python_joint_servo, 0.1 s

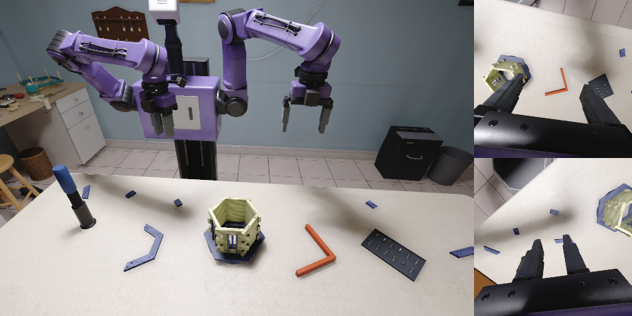R joints 140 9 74 88 106 105 -118, 391 50 299, -1 1 -100, 41 91 0, 33. L joints 170 -4 -41 93 40 -98 -11, 400 461 339, 0 0 -100, 0 100 0, 94. Torso joints 630. Base. Camera 993 315 620, -83 -6 -56, -7 100 1
right.servo_j([2.438, 0.153, 1.288, 1.543, 1.854, 1.836, -2.057])
right.gripper.move(0.033)
left.servo_j([2.960, -0.076, -0.710, 1.628, 0.701, -1.712, -0.199])
left.gripper.move(0.094)
torso.move(0.630)
base.move(0.000, 0.000, 0.000)

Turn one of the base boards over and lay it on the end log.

right.servo_j([2.366, 0.170, 1.219, 1.582, 1.843, 1.709, -1.724])
